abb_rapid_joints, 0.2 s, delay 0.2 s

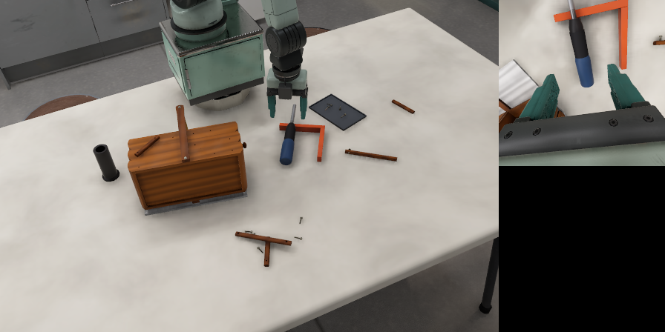R joints -19 36 -2 129 9 17 42, 344 83 130, -3 2 -100, 55 84 0, 70. Camera 1240 -336 920, -67 22 -70, 38 92 -8
MoveAbsJ [-19.0,35.7,-2.0,128.7,8.7,17.2,42.2], vmax, fine, tool0;
g_MoveTo 69.7;

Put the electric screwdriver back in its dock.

MoveAbsJ [-0.3,45.9,10.1,116.1,12.8,36.2,29.5], vmax, fine, tool0;
g_MoveTo 55.8;
